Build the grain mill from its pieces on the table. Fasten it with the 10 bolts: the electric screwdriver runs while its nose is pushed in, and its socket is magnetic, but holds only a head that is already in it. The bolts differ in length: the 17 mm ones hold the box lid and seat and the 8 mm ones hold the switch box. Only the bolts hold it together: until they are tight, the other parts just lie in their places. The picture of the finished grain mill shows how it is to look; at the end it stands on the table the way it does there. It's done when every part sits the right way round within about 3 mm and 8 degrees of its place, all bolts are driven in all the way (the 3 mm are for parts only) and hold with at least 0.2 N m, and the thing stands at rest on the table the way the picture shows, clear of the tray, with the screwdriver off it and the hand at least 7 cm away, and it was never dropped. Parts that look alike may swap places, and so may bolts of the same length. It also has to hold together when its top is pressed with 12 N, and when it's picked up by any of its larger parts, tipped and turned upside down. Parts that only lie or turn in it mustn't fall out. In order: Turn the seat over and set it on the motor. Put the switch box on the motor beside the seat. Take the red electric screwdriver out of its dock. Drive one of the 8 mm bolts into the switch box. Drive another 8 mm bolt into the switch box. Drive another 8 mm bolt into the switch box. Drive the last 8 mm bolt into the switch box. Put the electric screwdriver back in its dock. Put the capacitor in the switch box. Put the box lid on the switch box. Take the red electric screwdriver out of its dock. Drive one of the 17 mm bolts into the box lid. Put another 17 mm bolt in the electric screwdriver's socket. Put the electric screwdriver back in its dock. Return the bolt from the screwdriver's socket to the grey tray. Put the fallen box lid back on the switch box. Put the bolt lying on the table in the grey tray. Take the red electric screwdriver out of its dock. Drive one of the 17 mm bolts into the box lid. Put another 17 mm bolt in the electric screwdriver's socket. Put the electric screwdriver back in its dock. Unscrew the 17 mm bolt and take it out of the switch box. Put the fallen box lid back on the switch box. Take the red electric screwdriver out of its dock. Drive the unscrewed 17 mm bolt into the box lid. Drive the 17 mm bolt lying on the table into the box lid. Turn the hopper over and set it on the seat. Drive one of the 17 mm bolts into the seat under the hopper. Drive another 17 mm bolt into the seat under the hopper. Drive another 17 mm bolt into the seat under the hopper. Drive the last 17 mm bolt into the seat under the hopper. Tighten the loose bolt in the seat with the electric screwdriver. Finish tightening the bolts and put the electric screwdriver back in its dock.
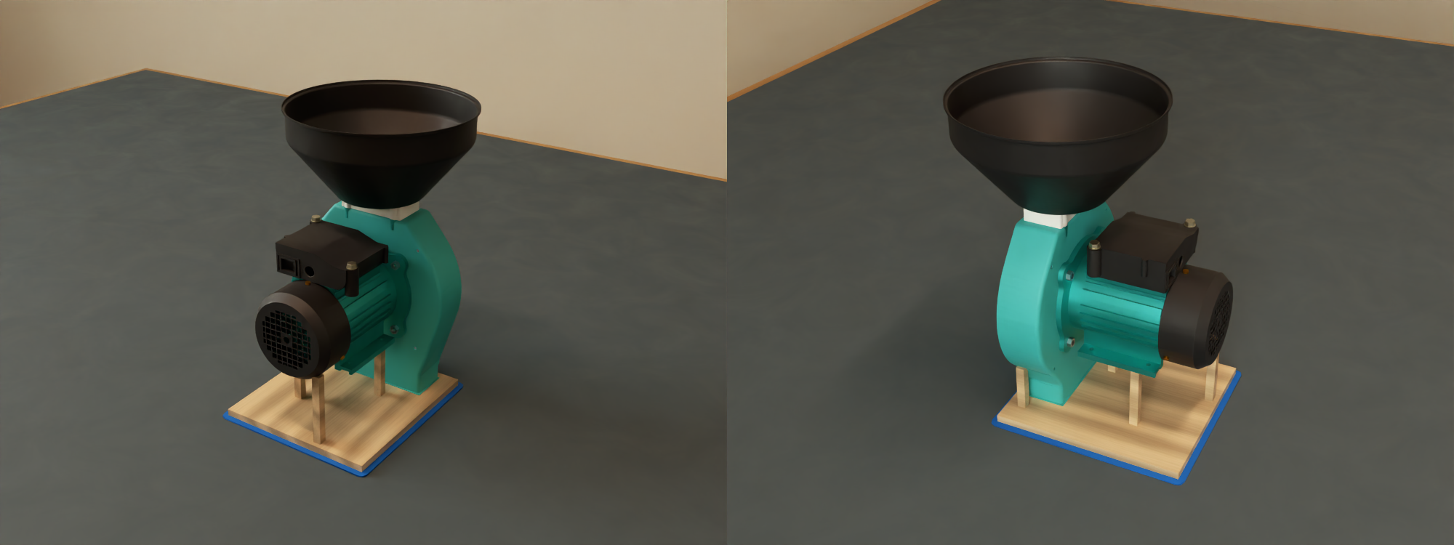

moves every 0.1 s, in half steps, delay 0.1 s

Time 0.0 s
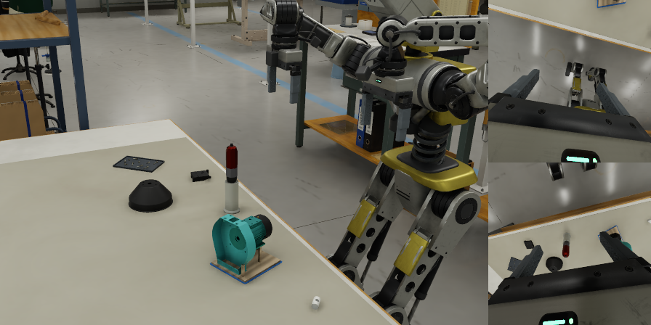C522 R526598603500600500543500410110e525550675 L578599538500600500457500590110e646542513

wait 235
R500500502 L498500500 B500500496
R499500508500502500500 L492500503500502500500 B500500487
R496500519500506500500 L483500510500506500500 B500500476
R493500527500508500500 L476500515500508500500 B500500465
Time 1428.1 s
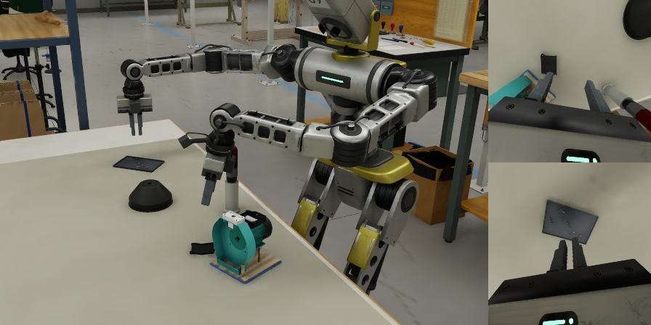C522 R411653683500600501598500521011e476596713 L477655556481598505507496600062e557606536

L474566451495482493500
L479556458495486495500
L485540472498490496500
L490524483498494498500
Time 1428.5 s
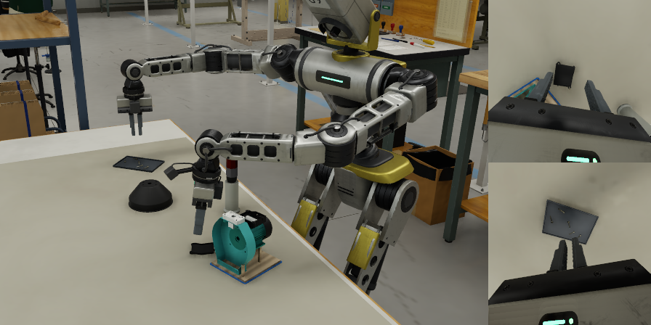C522 R411653683500600501598500521011e476596713 L473667548485599501496499600062e553608541

L495510493498496500500
hold
hold
hold
hold
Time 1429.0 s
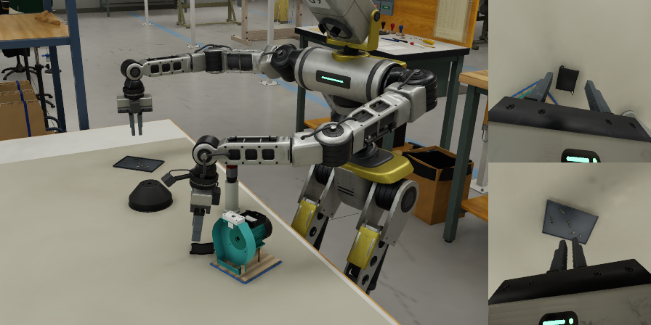C522 R411653683500600501598500521011e476596713 L472669546486599500493499600062e552609544

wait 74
L500504498
L498508498
L498518500
L498526500
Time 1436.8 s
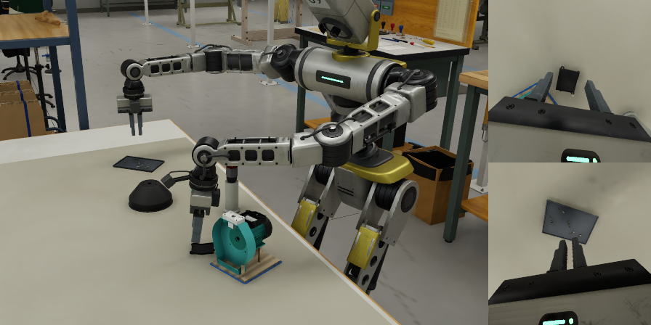C522 R411653683500600501598500521011e476596713 L472670546486599500493499600062e551609544

L496532500498502500500
L496534498
L496530498
L496522500
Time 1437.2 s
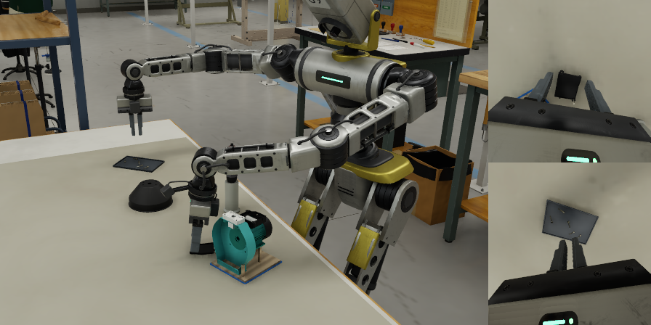C522 R411653683500600501598500521011e476596713 L471678546486599499494500600062e550612548

L496516500
L498508500
L500504500
hold
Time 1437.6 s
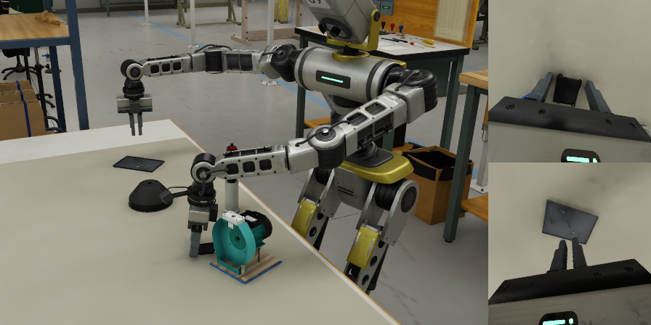C522 R411653683500600501598500521011e476596713 L470680546486599499494500600062e549613550

L500500500
L498498500500500500494
hold
L500500500500500500494
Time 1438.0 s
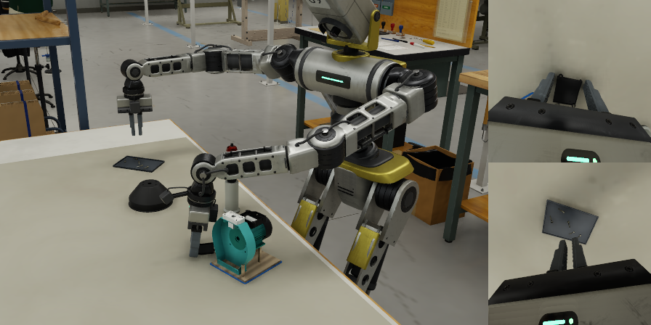C522 R411653683500600501598500521011e476596713 L470680546486599499494500600056e549613550

hold
L502500500500500500494
L500500500
L500500500500500500494
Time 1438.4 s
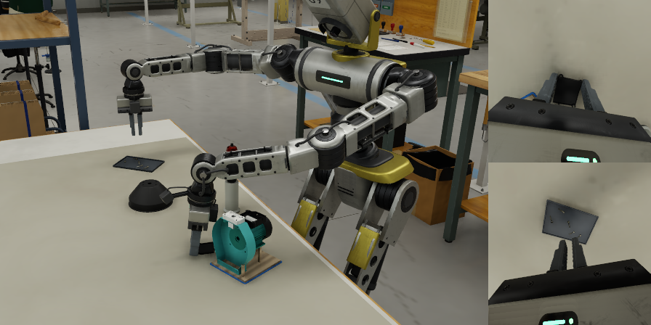C522 R411653683500600501598500521011e476596713 L470680546486599499494500600046e549613550

hold
hold
hold
L500496500
L500494500
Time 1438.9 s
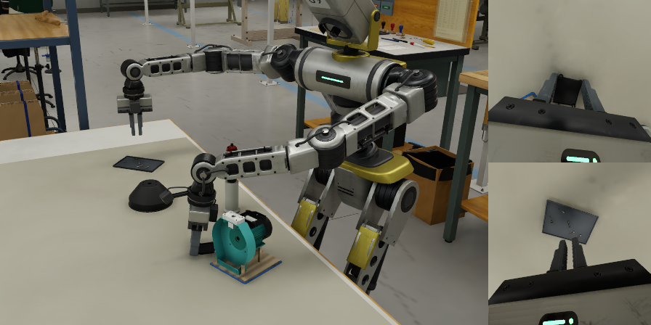C522 R411653683500600501598500521011e476596713 L470680546486599499494500600046e549613550

L500490498
L500488500
L498488500
L498488500
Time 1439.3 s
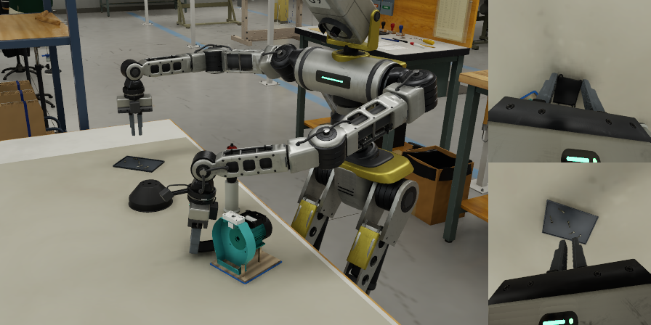C522 R411653683500600501598500521011e476596713 L470678546485599499494500600046e549612549

L500488500e497486494
L500482500
L500476500
L500476500
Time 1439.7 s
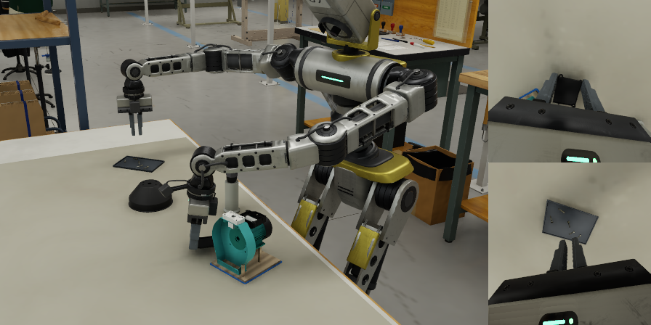C522 R411653683500600501598500521011e476596713 L470675546485599499494500600046e549610548

L500476498
L500480500
L500486500
hold
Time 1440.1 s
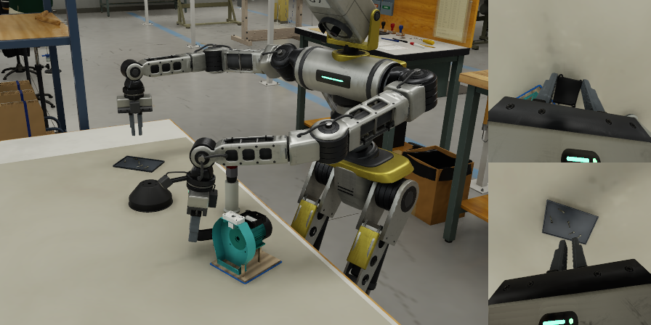C522 R411653683500600501598500521011e476596713 L470669546485599499494500600046e550607546

hold
hold
hold
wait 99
R504498496498502500500 L502496502502498500500
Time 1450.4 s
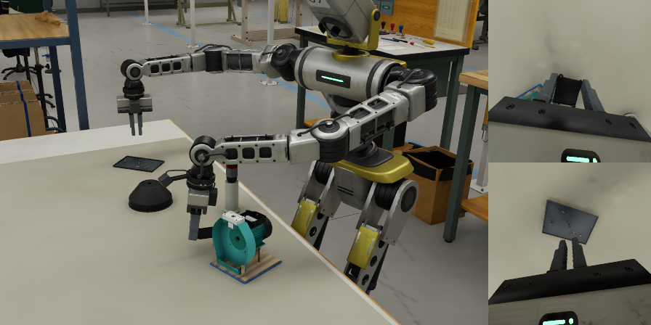C522 R411653683500600501598500521011e476596713 L470669546486599499494500600046e550607546

R509496487498504498500 L506488503504496502500
R519490474495510493505 L515474506505494505500
R535484452492518487500 L525458511509488509500
R547478436490524483504 L536442516515482510500
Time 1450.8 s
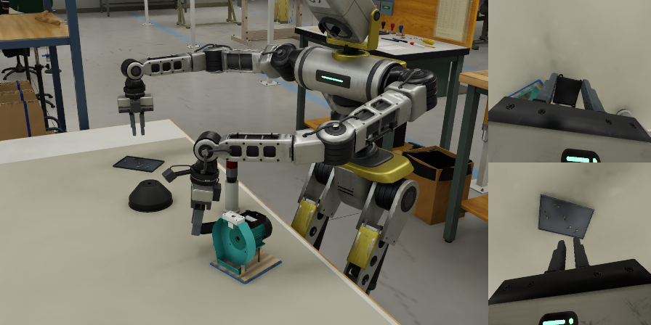C522 R414652679504600498599496515016e476596713 L472665547482598501490497599046e553607542

R554472425487528479500 L545428521520478514500
R557468421487530477504 L549422522522476516500
R561468416489530475500 L551420520524474515500e564494448
R561470416489530473504 L548418518528472515500
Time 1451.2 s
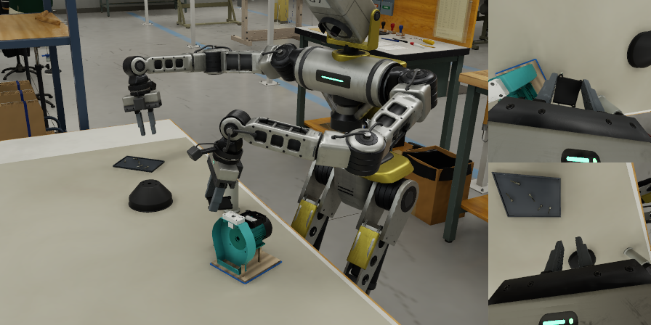C522 R428645659520597485597479492024e475598711 L484647552469594513472478594046e570607526

R559470417491530473500 L548420514534470516500
R557468419493530473505 L548424510538470518500
R557468417493530471500 L545428507540470517500
R557468417494528470504 L543432505542468515500
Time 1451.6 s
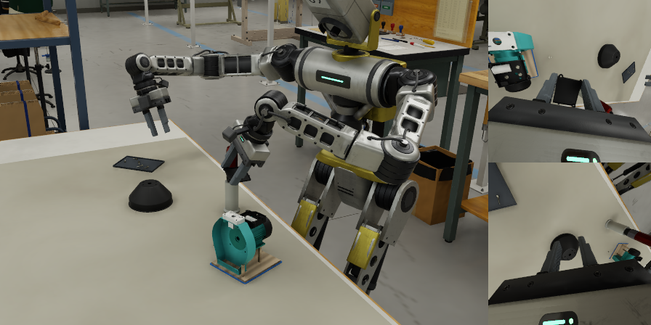C522 R439638643532591474589461474033e473600707 L493631554454585526459454578046e581608520

R557468419496528468500 L540438501546470513500
R559468419496528468504 L538442498548472512500
R559468419496526468500e489512473 L536444496550474512500e572514492
R559468419498524468504 L536448494550476510500
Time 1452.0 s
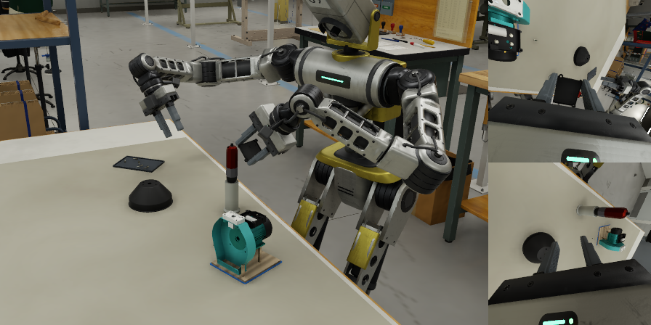C522 R454630623548579462567439457041e469605699 L503616554436565542450424541046e601613515

R559466419500524466500 L533452490551480508500
R559466419500524464505 L533456488553482508500
R557466419500522464500 L531460486553484508500
R557466419502520466504 L526466483553486506500
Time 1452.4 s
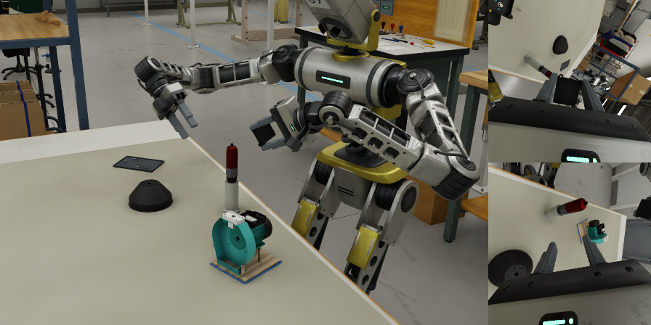C522 R467623604560565453540425447050e467610690 L511606551426541554451413500046e615617517

R557466419504520465500 L521474477555490504500
R557464419504518463500 L517486472555492504500
R555464421503516461500 L510500465555494504500
R555466421503516461504e498514452 L505510461555498504500
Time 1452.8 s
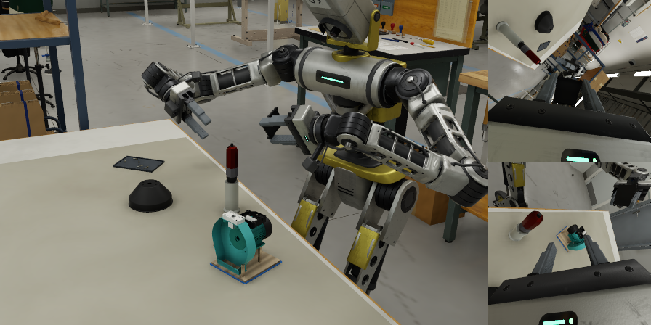C522 R478616588568551447514420442054e466613682 L514602546422518560454418465046e622621520

R553466421505514461500 L499516460549500502500
R555462421505512461500 L496520464538500502500
R557464419505512461500 L495516474526500501500
R557466421505510461500 L496510486514502500500
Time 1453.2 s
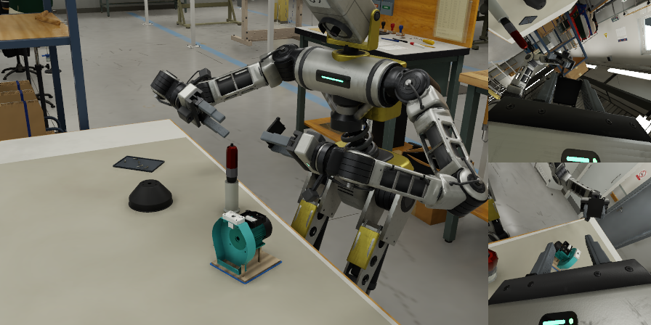C522 R492607568575530441481424438058e466618666 L514606537421494562456435438046e622631526

R555466423508508463500 L500504496506502499500
R554468429506506467500
R549476438505506473500 L500500500
R544488448502504482500
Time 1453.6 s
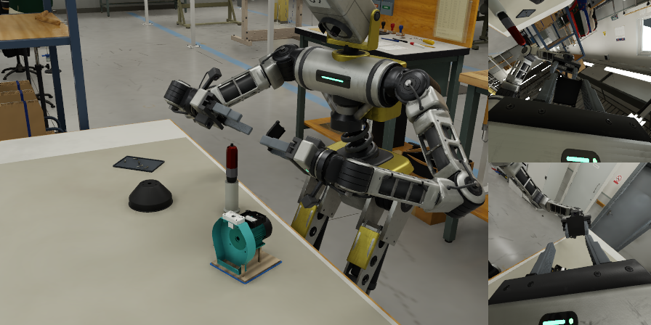C522 R505600552577513438460435435058e469621652 L514606537422493562455437436046e622632526

R538496461501502492500e508502469
R529502472
R518502484
R511500493
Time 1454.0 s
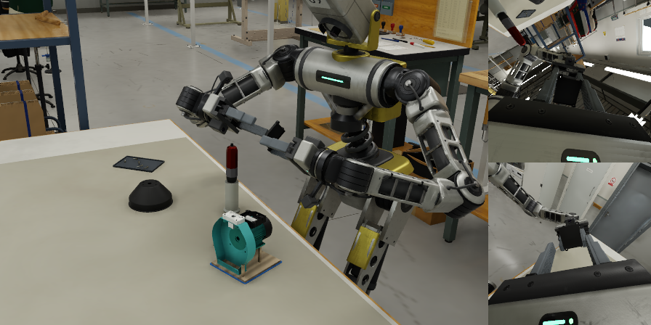C522 R511600545577511438457437435058e471621647 L514606537422493562455437436046e622632526

R506500497
hold
hold
hold
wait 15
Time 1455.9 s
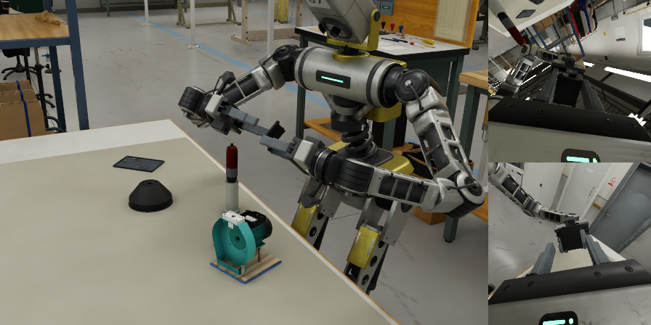C522 R512600545577511438457437436058e471621646 L514606537422493562455437437046e622632526

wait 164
R505502495500500498500
R511502489
R518502482
R522502481
R522502483
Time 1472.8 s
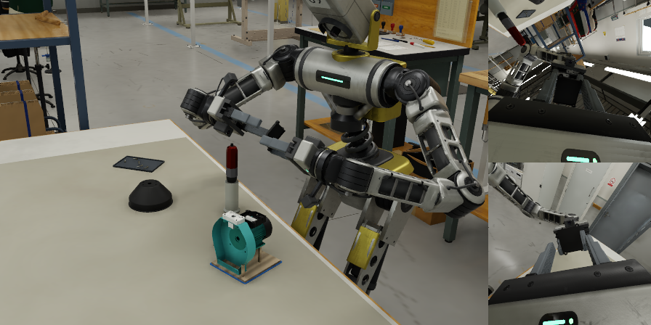C522 R515600542578510438456437436058e473622643 L514606537422493562455437437046e622632526

R516502486500498500500
R511502491
hold
hold
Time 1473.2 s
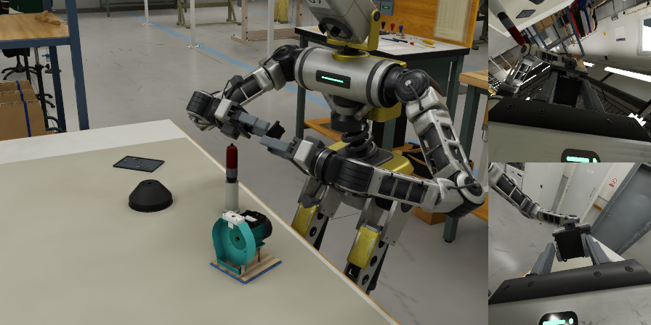C522 R518601539578510438457437435058e474622641 L514607537422493562455437437046e622632526

R500500500500502500494
hold
R500500500500500500494
R500500500
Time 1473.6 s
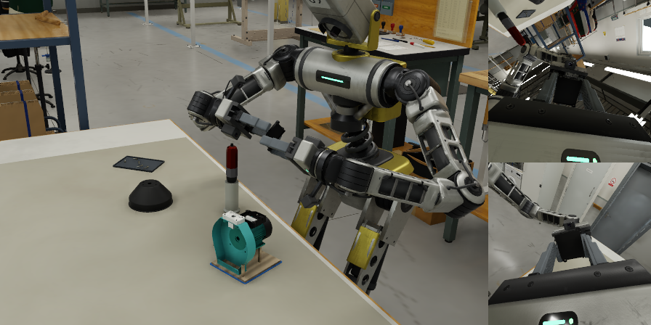C522 R518601539578510438456437436046e473622641 L514606537422493562455437437046e622632526

R500500500500500500494
hold
R500500500500500500494
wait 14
L500500500500500500514
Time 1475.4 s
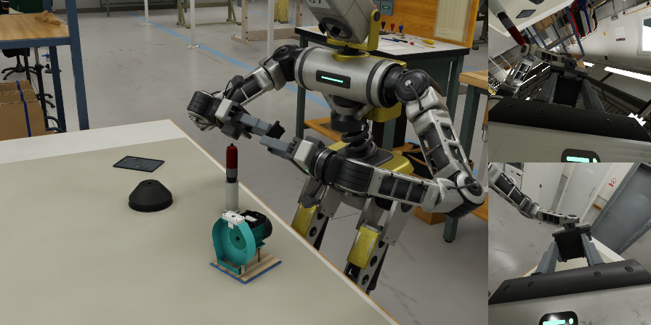C522 R518601539578510438457437435046e474622641 L514606537422493562455437436046e622632526

L500500500500500500510
hold
L502500500
L504500498
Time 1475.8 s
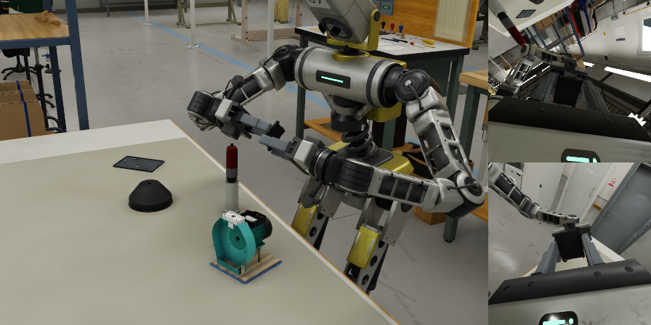C522 R518601539578510438457437435046e473622641 L514606537422493562455437436056e622632526

L511502491
L520502484
L526502481
L528502479
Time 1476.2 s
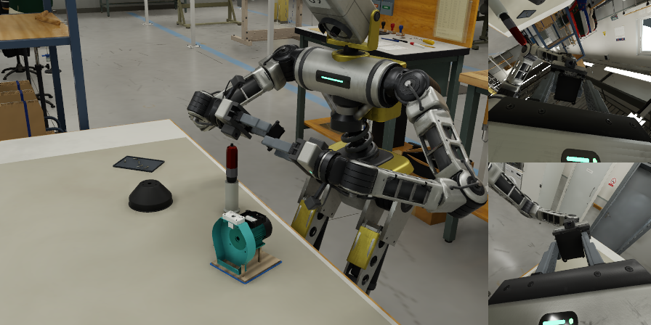C522 R518601539578510438457437435046e474622641 L517607534422493562455437437056e625632527

L522502483
L515502488
L507500493
hold
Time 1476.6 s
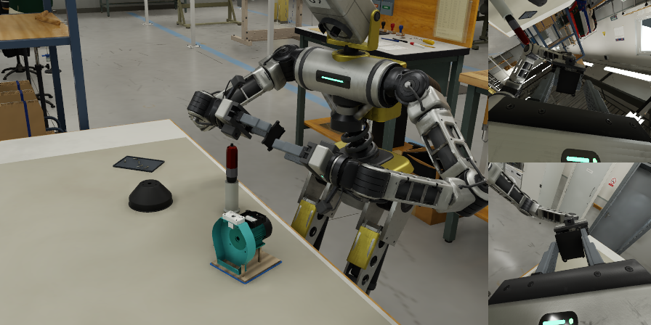C522 R518601539578510438457437435046e474622641 L521607531422493562455437436056e627631527

L500500500
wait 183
L502500500
R498506498504500502500 L508506497496500498500
R498512496513500505500 L517512492489500495500
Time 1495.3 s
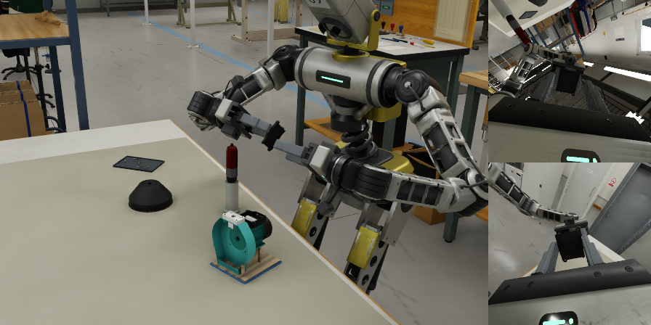C522 R518601539578510438457437435046e473621641 L522607531422493562455437437056e628631527

R495522495521504508500 L534522484482500488500
R493532493531506510500 L552530476474502483500
R491542493540506515500 L565540470467502478500
R489550491547508519500 L574548465463504474500
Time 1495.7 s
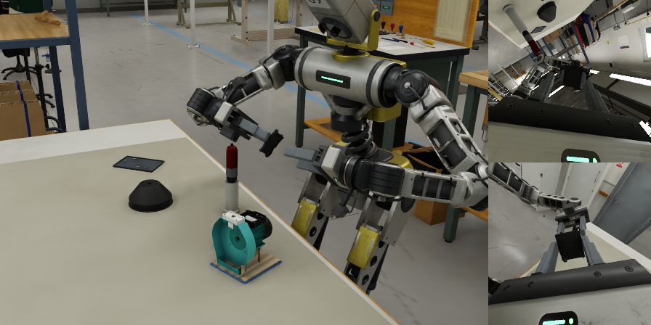C522 R517607538575528440458448425045e471614639 L531613526423512562448432448056e637623525

R489552489547512519500e489440479 L578548463461506474500
R487552489547516521500 L578548463461506474500
R485552492547518521500 L578548463463508474500e544436501
R485550492545518521500 L578546463462510472500
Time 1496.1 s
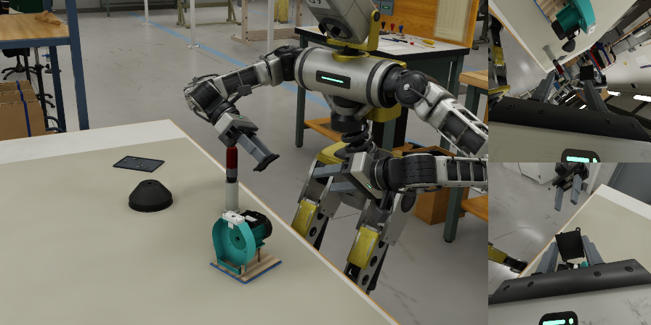C522 R514619536563559448456472415045e470601633 L548624518430544557433432471056e648609525

R485550492543520523500 L572542465467508474500
R485550494541522523500 L565536470471508479500
R483548494539524526500 L548528478478506484500
R481546494539526526500 L529516487487504489500
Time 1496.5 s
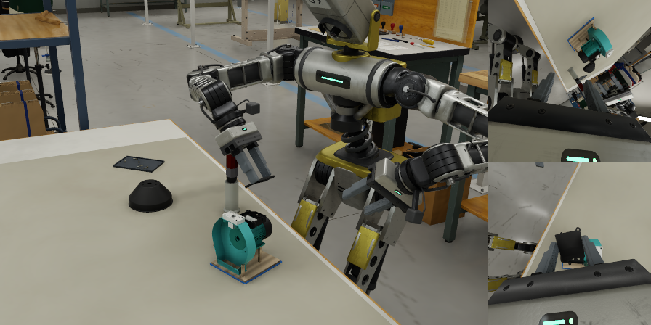C522 R510630534543582463445492417046e474593624 L564633511444568547420440491056e654598526

R483540494533524524500 L513508492
R485534496527520521500
R490524497518514516500
R494514497511510511500
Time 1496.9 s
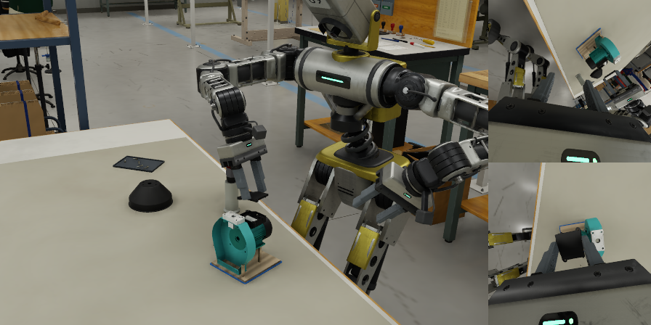C522 R507638533523595479433500426046e481589615 L566634509446571545419442494056e655596526

hold
R500502500
hold
hold
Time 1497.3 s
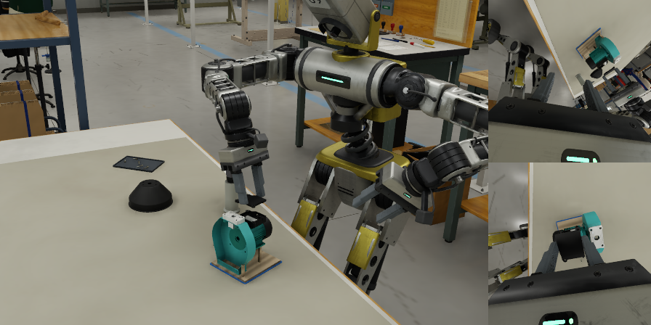C522 R506639533519596482430500428046e482588614 L566634509446571545419442494056e655596526

hold
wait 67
R500504500
R500512500
R502520500
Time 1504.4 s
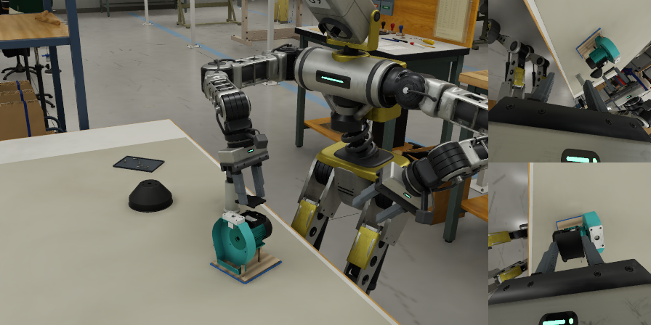C522 R506641533519596482430500428046e482589614 L566634509446571545419442494056e655596526

R502528500
R502530500e502508498
R500528500
R500520500
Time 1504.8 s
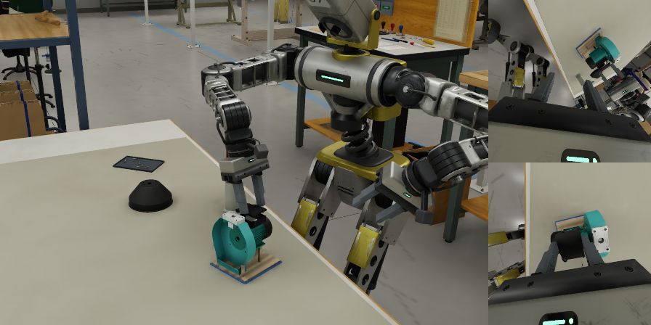C522 R507647533519596482430500428046e483591614 L566634509446571545419442494056e655595526

R500514500
R500506500
R500504500
hold
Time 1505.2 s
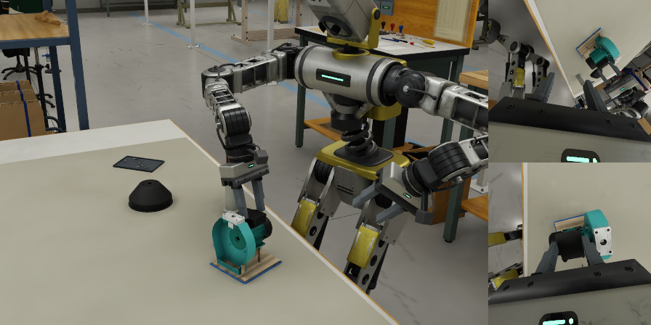C522 R507649533519596482430500428046e483592614 L566634510446571545419442494056e655595527

hold
hold
hold
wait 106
R500502500500500500514
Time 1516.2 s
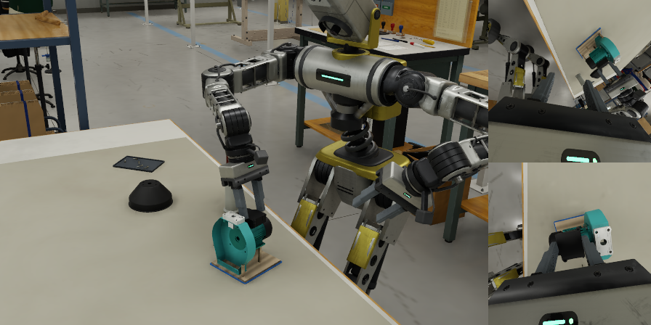C522 R507649533519596482430500428046e483592614 L566634509446571545419442494056e655595526

R500502500500500500510
hold
hold
hold
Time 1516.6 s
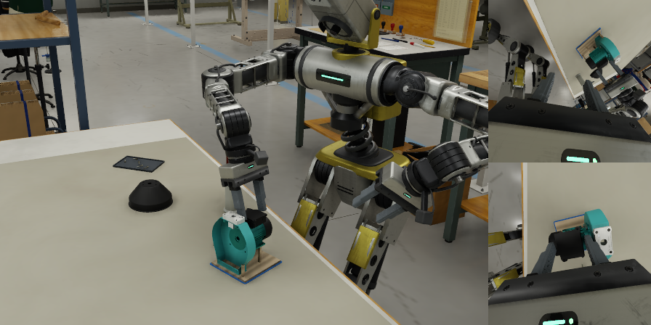C522 R507649533519596482430500428056e483592614 L566634509446571545419442494056e655595526

R500496500
R498494500
R498484502
R496474504
R495466505
